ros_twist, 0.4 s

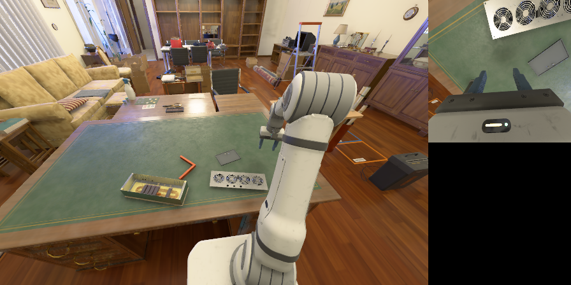R 535 -216 172, 1 0 -100, 33 94 0, 59. Base. Camera 7 140 709, 74 -9 -66, -12 -99 0

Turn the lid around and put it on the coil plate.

twist: {linear: {x: -0.084, y: 0.189, z: -0.081}, angular: {x: 0.00, y: -0.01, z: 0.15}}
gripper: {position: 0.059}
cmd_vel: {linear: {x: 0.000, y: 0.000}, angular: {z: 0.000}}
